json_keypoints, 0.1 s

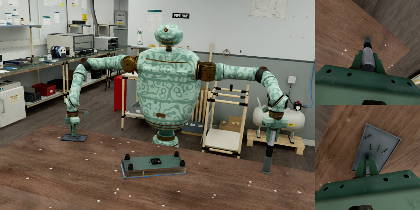R 283 -531 784, 0 0 -100, 61 79 0, 10. L 262 628 949, 0 1 -100, -36 93 1, 29. Base. Camera 1757 454 1515, -92 -27 -29, -30 95 5
{"right": {"points": [283.0, -531.4, 904.3, 274.0, -543.2, 784.3, 292.4, -519.1, 784.4]}, "left": {"points": [262.7, 627.7, 1069.4, 253.4, 651.3, 949.5, 271.0, 605.4, 949.2]}, "base": [0.0, 0.0, 0.000]}

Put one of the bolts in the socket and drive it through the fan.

{"right": {"points": [284.0, -530.1, 899.0, 275.1, -542.1, 778.9, 293.5, -518.0, 779.0]}, "left": {"points": [262.7, 628.3, 1065.1, 255.3, 646.5, 945.1, 269.4, 609.9, 945.1]}, "base": [0.0, 0.2, 0.000]}
